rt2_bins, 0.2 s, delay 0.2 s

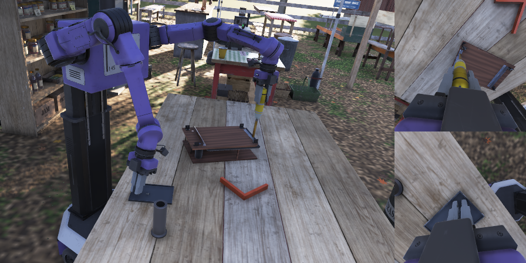R 450 -261 33, -1 -26 -97, -100 4 0, 9. L 638 297 269, 1 0 -100, -48 -88 0, 34. Base. Camera 1014 -883 685, -44 78 -45, 84 53 10

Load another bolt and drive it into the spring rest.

0 128 128 127 128 128 128 229 127 130 127 128 128 128 254 128 128 128
